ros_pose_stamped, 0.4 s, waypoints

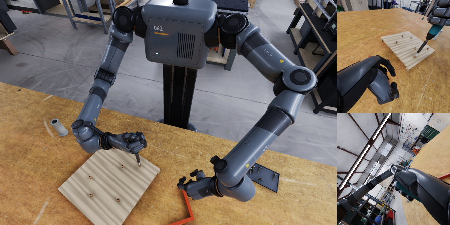R 469 -24 1039, -72 66 19, 68 73 5, 0, tips 68 94 79, 25 49 88, 6 45 83, -13 41 78. L 532 164 869, -60 -35 -72, -73 61 31, 6, tips 17 -30 107, 25 -62 109, 6 -44 75, -13 -40 66. Base. Camera 780 136 1542, -63 -15 -76, -25 97 2
right_pose: {position: {x: 0.4688, y: -0.0239, z: 1.0388}, orientation: {x: -0.216, y: -0.597, z: -0.299, w: 0.712}}
right_gripper: {position: 0.0000}
right_thumb: {thumb_x: 0.0685, thumb_y: 0.0940, thumb_z: 0.0788}
right_index: {index_x: 0.0247, index_y: 0.0491, index_z: 0.0875}
right_middle: {middle_x: 0.0056, middle_y: 0.0445, middle_z: 0.0831}
right_ring: {ring_x: -0.0129, ring_y: 0.0408, ring_z: 0.0780}
left_pose: {position: {x: 0.5316, y: 0.1641, z: 0.8687}, orientation: {x: 0.439, y: -0.815, z: 0.014, w: 0.377}}
left_gripper: {position: 0.0064}
left_thumb: {thumb_x: 0.0169, thumb_y: -0.0301, thumb_z: 0.1073}
left_index: {index_x: 0.0254, index_y: -0.0623, index_z: 0.1090}
left_middle: {middle_x: 0.0056, middle_y: -0.0435, middle_z: 0.0745}
left_ring: {ring_x: -0.0131, ring_y: -0.0402, ring_z: 0.0665}
base: {forward: 0.0000, left: 0.0000, turn_left: 0.000}

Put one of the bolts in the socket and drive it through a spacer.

right_pose: {position: {x: 0.4697, y: -0.0241, z: 1.0318}, orientation: {x: -0.216, y: -0.600, z: -0.298, w: 0.711}}
right_thumb: {thumb_x: 0.0663, thumb_y: 0.0954, thumb_z: 0.0794}
right_index: {index_x: 0.0248, index_y: 0.0477, index_z: 0.0827}
right_middle: {middle_x: 0.0056, middle_y: 0.0443, middle_z: 0.0777}
right_ring: {ring_x: -0.0130, ring_y: 0.0413, ring_z: 0.0735}
left_pose: {position: {x: 0.5313, y: 0.1641, z: 0.8689}, orientation: {x: 0.439, y: -0.815, z: 0.014, w: 0.377}}
left_gripper: {position: 0.0061}
left_thumb: {thumb_x: 0.0167, thumb_y: -0.0303, thumb_z: 0.1079}
left_index: {index_x: 0.0252, index_y: -0.0625, index_z: 0.1091}
left_middle: {middle_x: 0.0056, middle_y: -0.0436, middle_z: 0.0747}
left_ring: {ring_x: -0.0131, ring_y: -0.0402, ring_z: 0.0666}
